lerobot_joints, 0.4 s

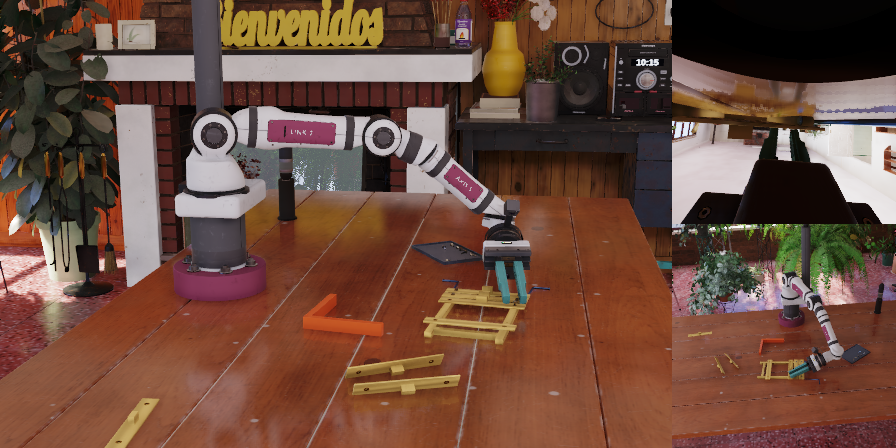R joints -19 87 44 -100 101 -79, 536 -50 27, 14 -93 -35, 99 15 0, 16. Camera 556 -1611 514, -20 95 -23, 98 20 -1
{"j1.pos": -19.3, "j2.pos": 87.2, "j3.pos": 44.3, "j4.pos": -99.6, "j5.pos": 101.3, "j6.pos": -79.0, "grip.pos": 20}

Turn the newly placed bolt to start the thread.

{"j1.pos": -19.3, "j2.pos": 86.7, "j3.pos": 44.8, "j4.pos": -99.7, "j5.pos": 101.4, "j6.pos": -79.0, "grip.pos": 20}
